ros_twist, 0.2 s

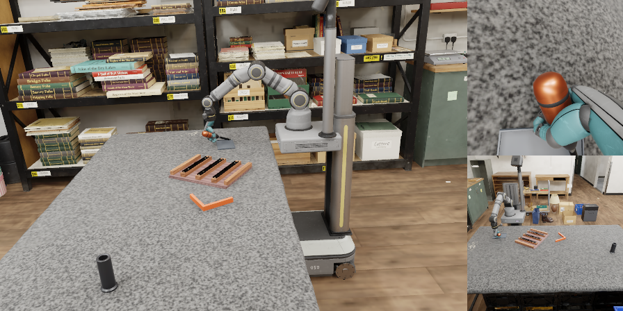R 519 -22 36, -49 38 -78, 64 -46 -62, 0, tips 13 34 102, 18 40 103, 5 36 102. Base. Camera 362 2037 743, 3 -93 -36, -100 -1 -6

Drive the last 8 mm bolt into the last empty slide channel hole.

twist: {linear: {x: -0.005, y: 0.000, z: 0.003}, angular: {x: 0.00, y: 0.00, z: 0.00}}
gripper: {position: 0.000}
thumb: {thumb_x: 0.000, thumb_y: 0.000, thumb_z: 0.000}
index: {index_x: 0.000, index_y: 0.000, index_z: 0.000}
middle: {middle_x: 0.000, middle_y: 0.000, middle_z: 0.000}
cmd_vel: {linear: {x: 0.000, y: 0.000}, angular: {z: 0.00}}
